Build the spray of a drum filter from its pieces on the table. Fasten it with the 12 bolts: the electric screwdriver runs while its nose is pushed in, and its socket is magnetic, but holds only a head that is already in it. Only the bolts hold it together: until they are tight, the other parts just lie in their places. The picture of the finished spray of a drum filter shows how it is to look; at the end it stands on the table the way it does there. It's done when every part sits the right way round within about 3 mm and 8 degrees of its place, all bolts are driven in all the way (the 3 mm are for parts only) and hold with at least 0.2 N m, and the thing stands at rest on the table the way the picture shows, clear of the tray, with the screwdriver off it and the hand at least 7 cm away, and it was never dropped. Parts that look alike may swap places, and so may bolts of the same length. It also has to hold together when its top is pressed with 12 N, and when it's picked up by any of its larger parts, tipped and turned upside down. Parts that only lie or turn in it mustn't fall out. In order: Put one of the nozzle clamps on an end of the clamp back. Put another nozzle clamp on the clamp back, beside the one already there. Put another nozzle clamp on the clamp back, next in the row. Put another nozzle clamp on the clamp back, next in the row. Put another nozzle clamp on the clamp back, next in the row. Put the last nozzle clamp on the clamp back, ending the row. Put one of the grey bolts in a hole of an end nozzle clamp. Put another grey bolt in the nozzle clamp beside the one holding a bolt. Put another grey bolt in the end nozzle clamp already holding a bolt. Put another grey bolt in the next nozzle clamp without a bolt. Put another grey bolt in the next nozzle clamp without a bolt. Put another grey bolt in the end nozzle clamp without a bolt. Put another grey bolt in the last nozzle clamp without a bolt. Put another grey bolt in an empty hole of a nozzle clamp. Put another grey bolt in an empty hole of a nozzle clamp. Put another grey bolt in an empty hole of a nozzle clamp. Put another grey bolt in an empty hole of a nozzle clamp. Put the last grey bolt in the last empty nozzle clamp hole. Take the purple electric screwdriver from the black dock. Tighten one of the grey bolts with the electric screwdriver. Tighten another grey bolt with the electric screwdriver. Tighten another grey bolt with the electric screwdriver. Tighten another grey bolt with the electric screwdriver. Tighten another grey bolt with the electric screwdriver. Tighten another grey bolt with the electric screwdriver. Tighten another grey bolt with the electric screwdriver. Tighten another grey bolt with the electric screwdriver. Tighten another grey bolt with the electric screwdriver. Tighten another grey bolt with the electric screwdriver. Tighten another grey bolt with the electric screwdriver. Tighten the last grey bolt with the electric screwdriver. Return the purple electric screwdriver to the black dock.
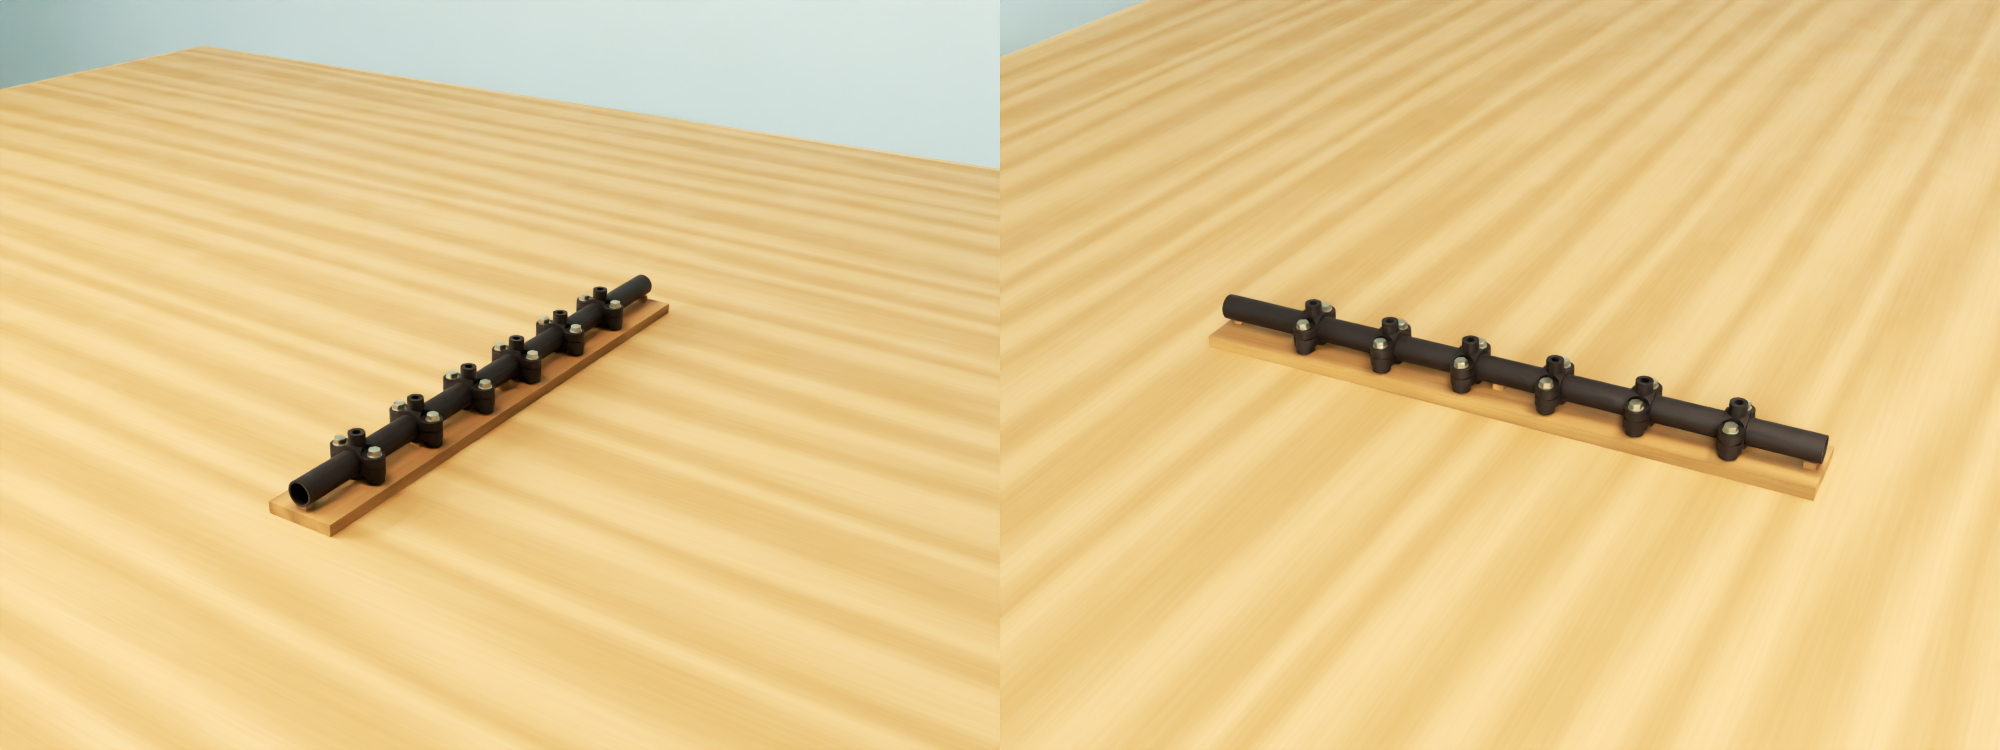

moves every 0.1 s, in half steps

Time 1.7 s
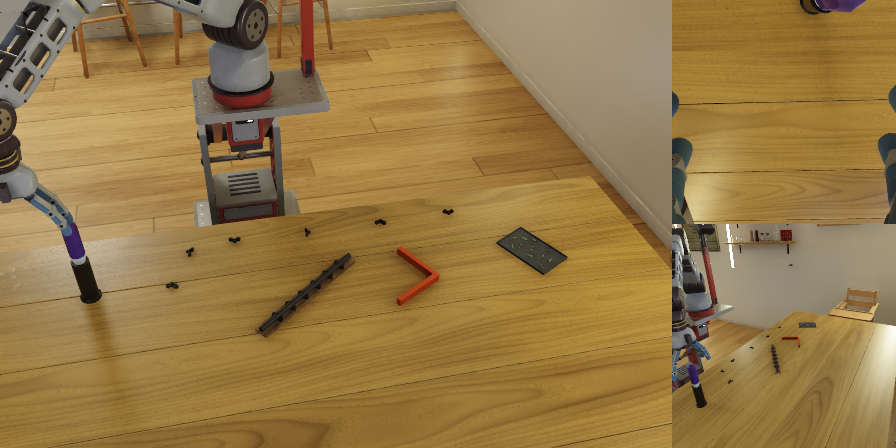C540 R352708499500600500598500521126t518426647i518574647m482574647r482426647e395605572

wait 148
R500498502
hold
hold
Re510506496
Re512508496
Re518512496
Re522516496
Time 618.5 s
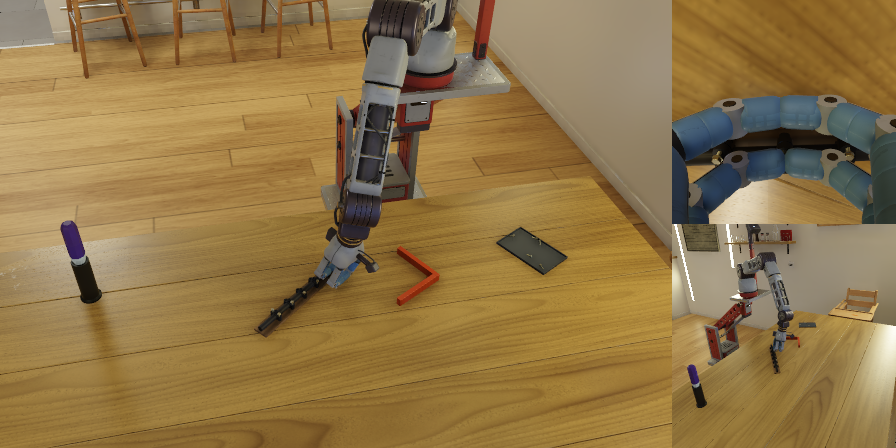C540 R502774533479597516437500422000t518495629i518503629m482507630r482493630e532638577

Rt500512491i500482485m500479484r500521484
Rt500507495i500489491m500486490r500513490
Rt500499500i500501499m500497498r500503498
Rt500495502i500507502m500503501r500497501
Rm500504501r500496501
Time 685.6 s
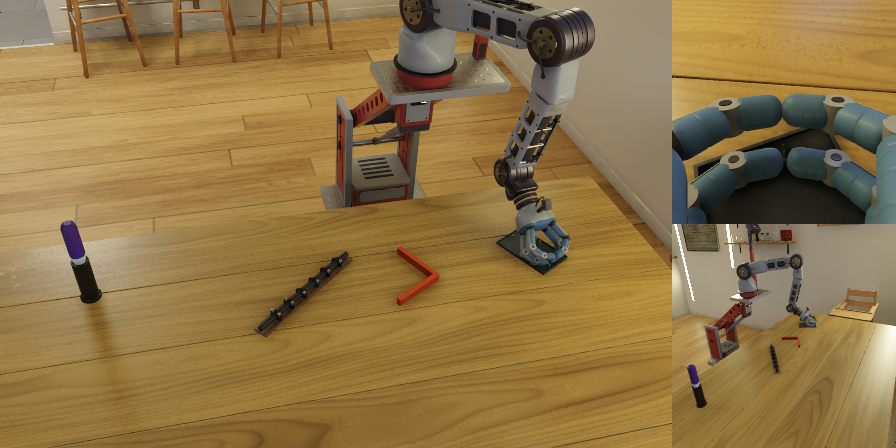C540 R633773546530549418406501467000t518492631i518506631m482509631r482492631e621648588

Rt500500499i500498499m500498499r500502499
R500504500t500502498i500495497m500495497r500505497
hold
Rt500503498i500495497m500494497r500506497
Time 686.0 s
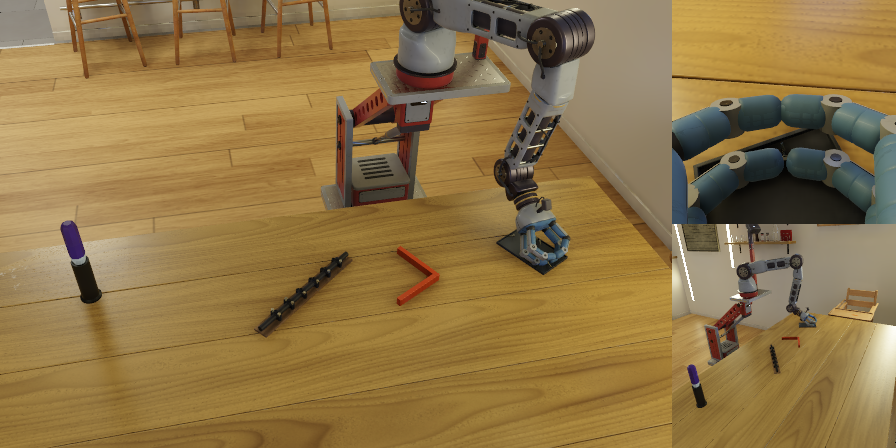C540 R633773546530548418406501467000t518493630i518505630m482509630r482492630e621648588

Ri500495497
hold
R500502500
R500500500
R500498500
R498496500
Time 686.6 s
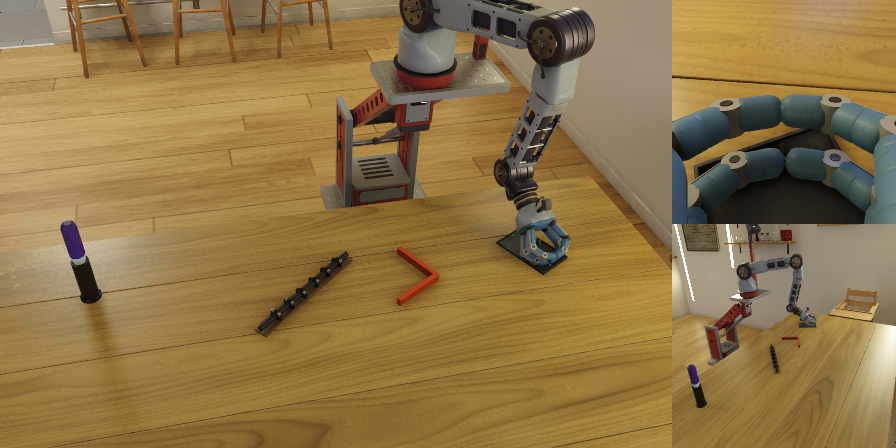C540 R633772546530549418406501467000t518493630i518505630m482508630r482492630e621648588

R500496500
R500496500t500503498i500494497m500493497r500507497
Rt500504497i500493496r500507496
Rm500492496r500508496
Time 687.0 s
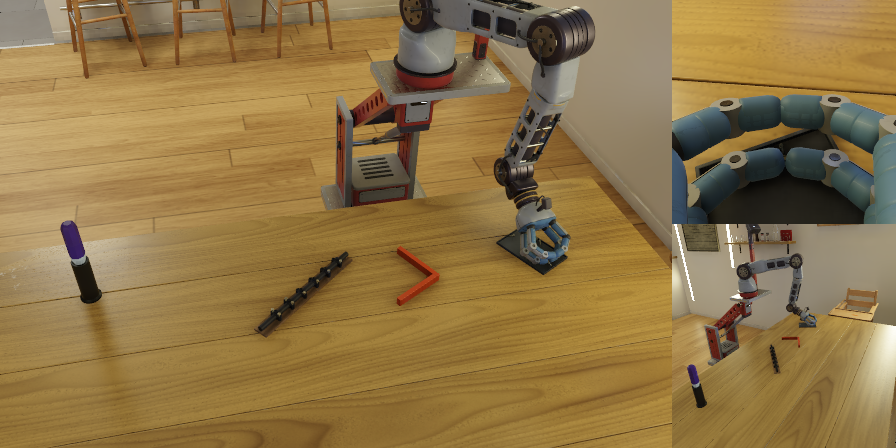C540 R633772546530548418406501467000t518493630i518505630m482508630r482492631e621647588

Rr500509495
hold
Ri500493496
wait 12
R500502500
R500504500
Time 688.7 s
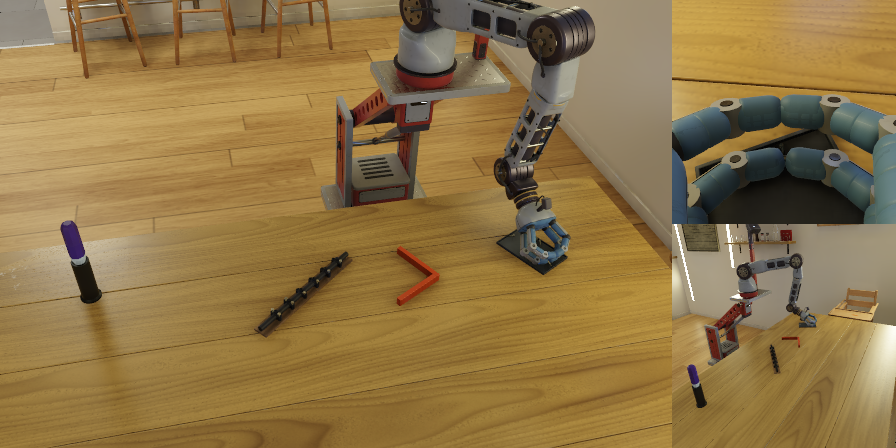C540 R633772546530548418406501467000t518493630i518505630m482508631r482492631e621647588

R500504500
R500504500r500508495
Rt500503498i500496497m500494496r500506496
Rt500499500i500501500m500498499r500501499
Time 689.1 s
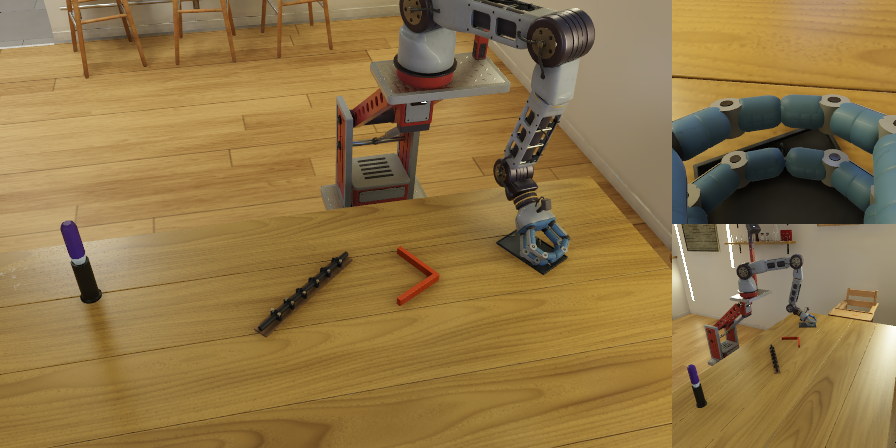C540 R633772546530548418406501467000t518493630i518505630m482508630r482492631e621648588

Rt500497501i500505501m500501500r500498500
Rm500502501r500498500
Rm500502500r500498500
Rt500499500i500502500m500503500r500498500
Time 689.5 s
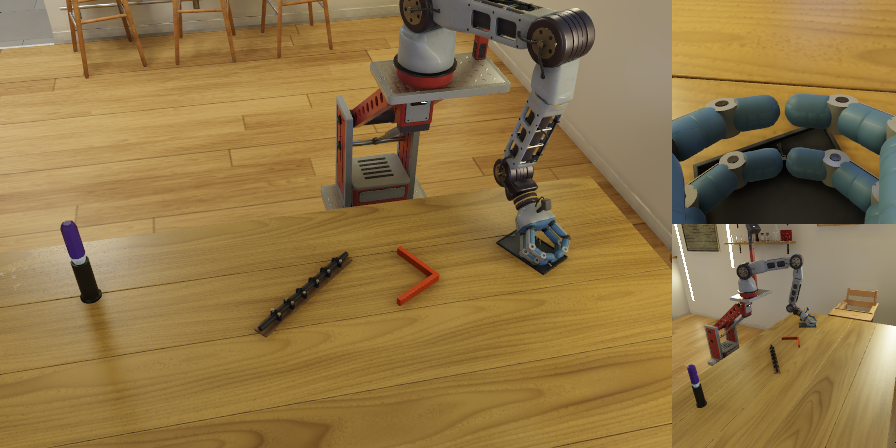C540 R633773546530549418406501467002t518490631i518509631m482509630r482491630e621648588

Rt500498500i500503500m500505501r500496500
Rt500498500m500505501r500496500
Rr500496500
Rt500499500i500502500m500504501r500499501
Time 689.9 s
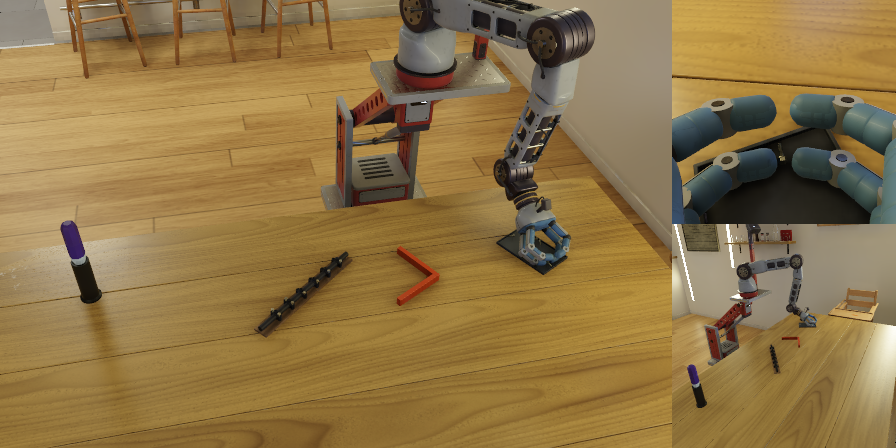C540 R633773546530549418406501467007t518488631i518512631m482513630r482487630e621648588

Rt500498500i500502500m500504501r500499501
Rm500504501r500499500
R502500498r500499500
R502498496t500499500
R502500496
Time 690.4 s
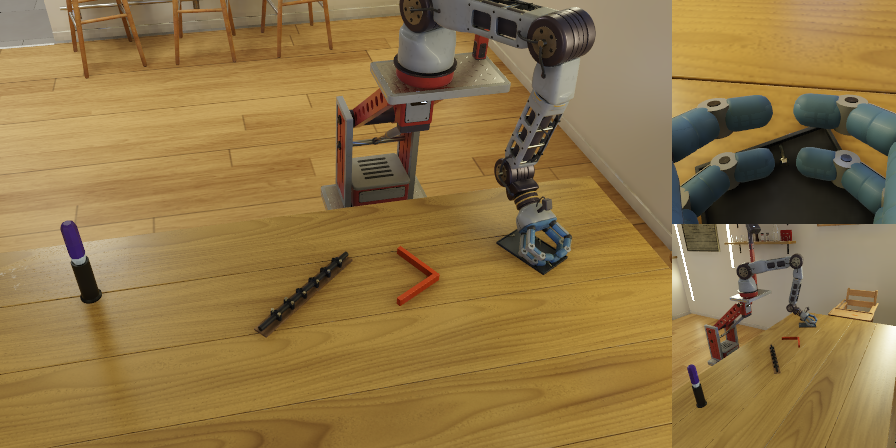C540 R634772545529549418406501467011t518486631i518513631m482515631r482486631e622648588

R500502498
hold
R500504500500500498500
Rm500501500
hold
Rm500500501
Rm500500501
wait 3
R500502500498500498500m500500501
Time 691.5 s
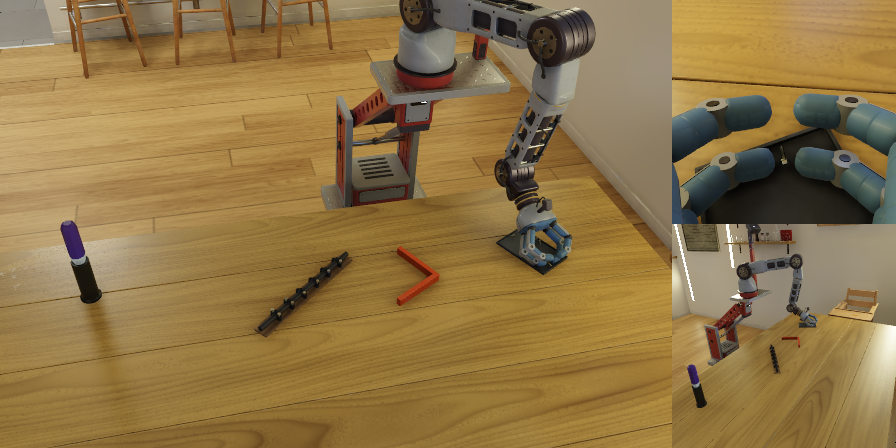C540 R634772545529548418406501467011t518486631i518514631m482514631r482486631e622648588

R498504500494500498500
R498504500494500498500
R500504500496500498500
Rt500503500i500496500m500497500r500504500
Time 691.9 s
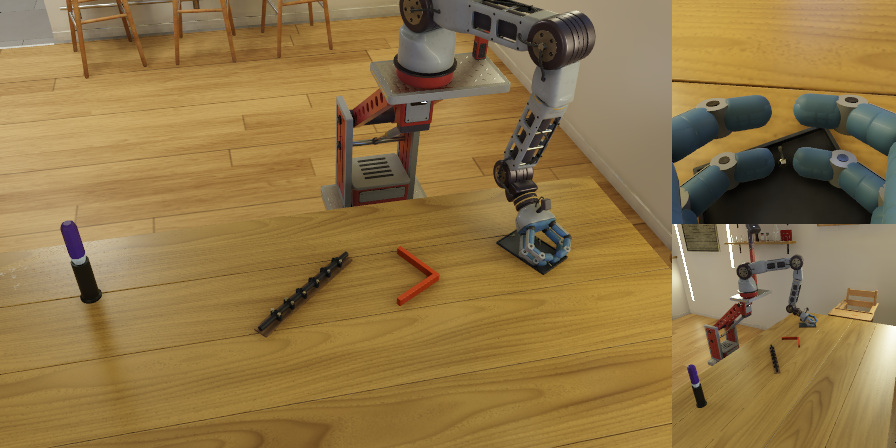C540 R634772545530546416406501467011t518486631i518514631m482513631r482486631e622650588

Rt500505500i500495500m500495500r500505500
Ri500495500r500505500
Rt500504500i500494499m500495500r500505500
Rt500504500i500495499m500495500r500505500
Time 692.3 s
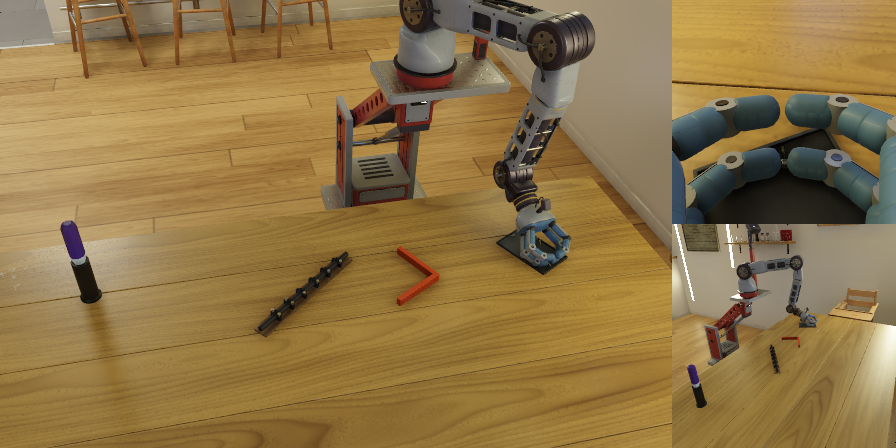C540 R634772545530545416406501467001t518491631i518508631m482509631r482490631e622650588

Rt500504500i500496500m500501500r500500499
Rt500502500i500499500m500499500r500501500
Rt500501499i500497498m500496498r500504498
Rt500502497i500494496m500494497r500506497
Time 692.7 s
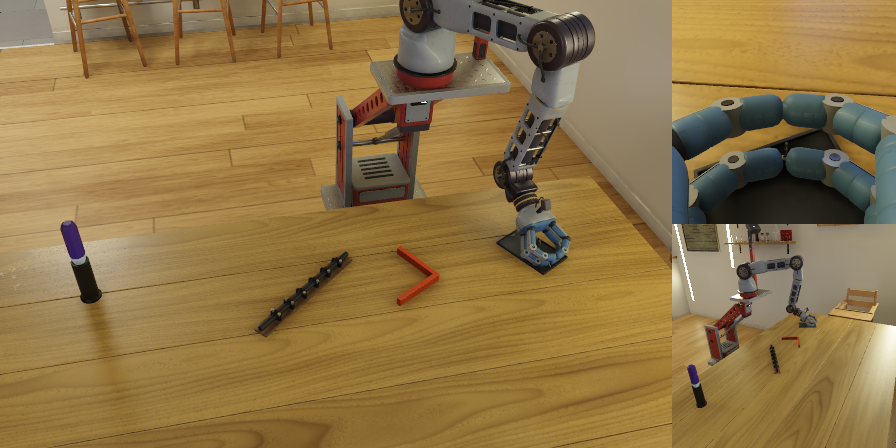C540 R634772545530545416406501467000t518493631i518506631m482508631r482491631e622650588

hold
Rt500502498i500495497
Ri500495497m500494497r500506497
Rt500503498m500493496r500507496
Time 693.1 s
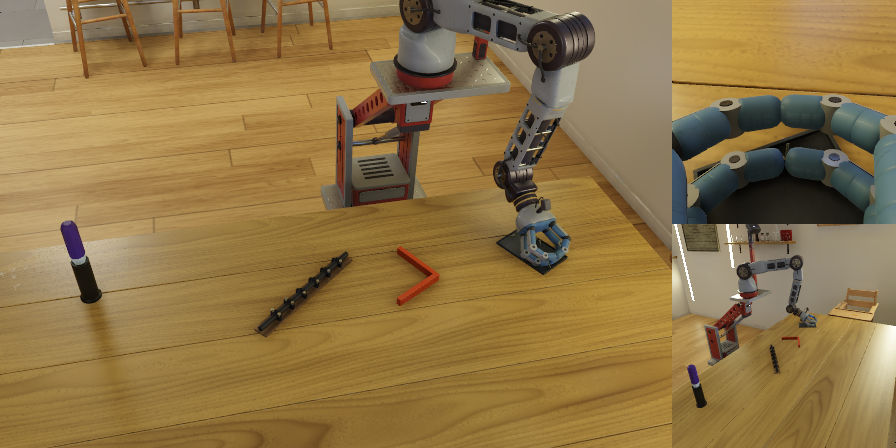C540 R634772545530545416406501467000t518493630i518505630m482508630r482492630e622650588

R500502500i500494496m500492496r500508496
R498500500t500504497i500493496m500491495r500508495
R498498500
hold
